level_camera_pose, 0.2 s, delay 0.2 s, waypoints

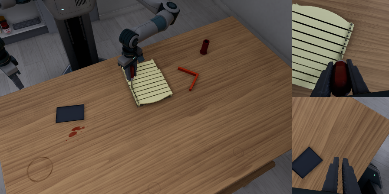R -581 915 691, 0 100 0, -74 0 68, 10. L -58 995 822, 1 100 -1, -67 0 -74, 32. Base. Camera 1133, 2 82 57, 100 -2 0
R355729423500600500426500568010 L485749455501600499433500426032 B500500500

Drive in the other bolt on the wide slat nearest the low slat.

R355729423500600500426500568009 L485749455501600499432500426000 B500499500
